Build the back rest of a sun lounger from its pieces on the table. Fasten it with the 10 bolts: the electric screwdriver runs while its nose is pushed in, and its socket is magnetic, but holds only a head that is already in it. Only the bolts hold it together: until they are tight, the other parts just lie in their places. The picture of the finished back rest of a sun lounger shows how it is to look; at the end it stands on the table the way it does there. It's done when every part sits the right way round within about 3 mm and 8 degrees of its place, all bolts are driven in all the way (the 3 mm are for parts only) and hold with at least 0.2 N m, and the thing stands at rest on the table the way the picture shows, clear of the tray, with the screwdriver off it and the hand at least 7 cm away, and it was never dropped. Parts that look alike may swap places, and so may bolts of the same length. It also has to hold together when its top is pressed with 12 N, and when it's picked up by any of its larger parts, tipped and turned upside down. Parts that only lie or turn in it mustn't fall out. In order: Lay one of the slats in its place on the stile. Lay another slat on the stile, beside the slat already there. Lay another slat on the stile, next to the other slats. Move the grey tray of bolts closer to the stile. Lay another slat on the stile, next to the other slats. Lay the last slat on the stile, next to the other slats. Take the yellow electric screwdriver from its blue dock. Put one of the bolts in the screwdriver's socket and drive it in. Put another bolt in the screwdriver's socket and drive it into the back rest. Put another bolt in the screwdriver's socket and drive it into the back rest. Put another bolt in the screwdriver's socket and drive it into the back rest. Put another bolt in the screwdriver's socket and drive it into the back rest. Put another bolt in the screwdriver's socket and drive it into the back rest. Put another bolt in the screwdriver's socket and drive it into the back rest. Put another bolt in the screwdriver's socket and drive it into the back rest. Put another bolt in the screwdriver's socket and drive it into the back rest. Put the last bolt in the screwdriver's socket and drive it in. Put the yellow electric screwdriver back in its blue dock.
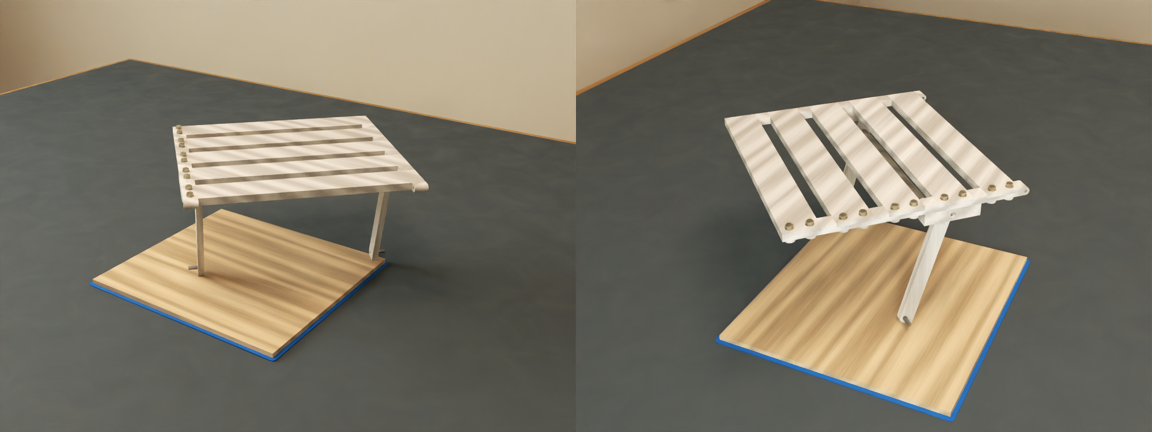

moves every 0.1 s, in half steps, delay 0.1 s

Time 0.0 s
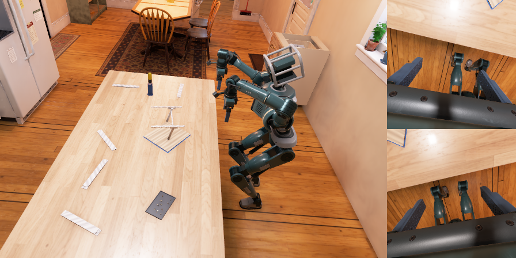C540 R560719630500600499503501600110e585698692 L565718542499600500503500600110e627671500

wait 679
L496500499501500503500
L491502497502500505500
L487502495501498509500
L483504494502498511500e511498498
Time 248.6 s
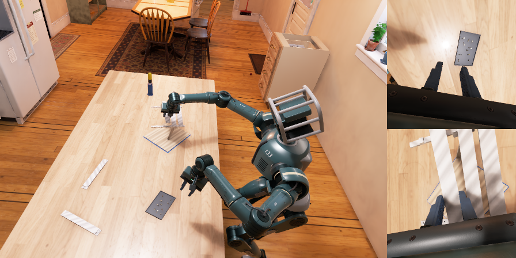C540 R479754576481589542598514514030e561711570 L512747428471596501416474549035e574707369

R500514500
hold
R500502500
hold
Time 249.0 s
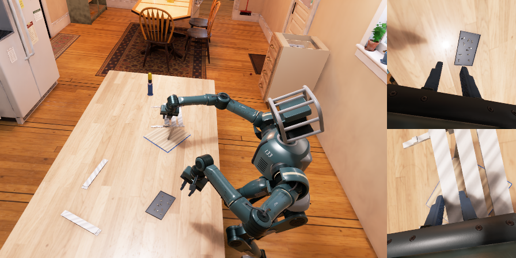C540 R479757576482588543598514513030e561712570 L512747428471596501416474549035e574707369

R500500500
hold
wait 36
R500504500
R501510498502502501500
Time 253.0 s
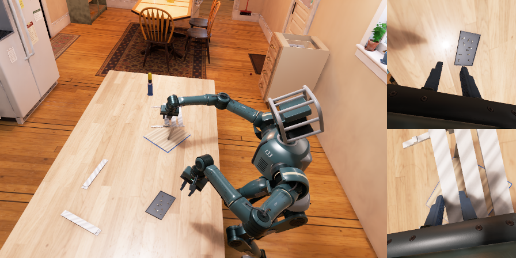C540 R479757576482588543598514513030e561713570 L512747428471596501416474549035e574707369

R501512498
R500512500
R500508500
R500506500
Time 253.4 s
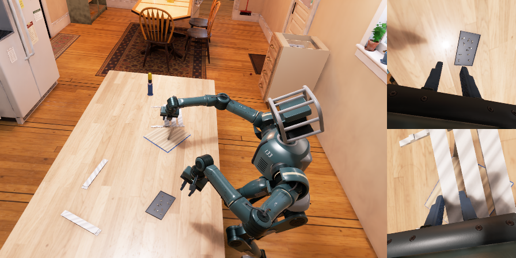C540 R479760576482588544598514512030e561713570 L512747428471596501416474549035e574707369

R499504497
R500502494497500501500
R502502494496500501500
R503504499494500500500
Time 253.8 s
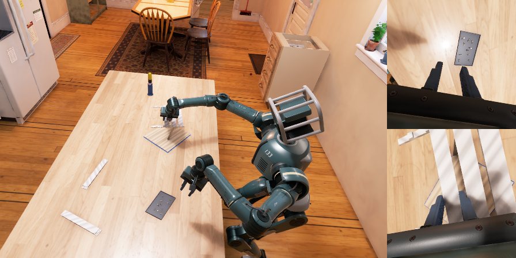C540 R479760576482589543598515512030e561714571 L512747428471596501416474549035e574707369

R505504498
R507502498
R506504500499500491500
R504504499500500483500
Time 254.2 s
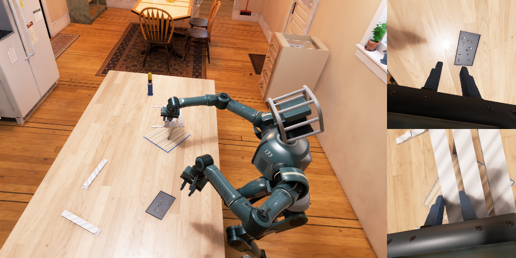C540 R479760576481589541598515512030e562714572 L512747428471596501416474549035e574707369

R502504501501500479500
R502504501502500482500
R502504501502500488500
R500502500
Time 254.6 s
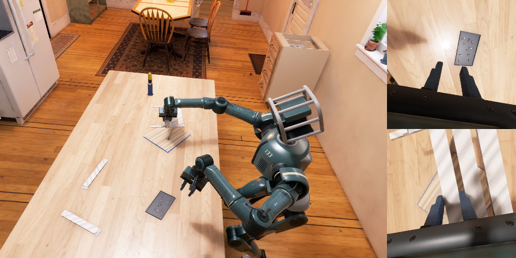C540 R479761576493590542599502512030e557715562 L512748427471596501416474549035e574707369

hold
hold
hold
hold
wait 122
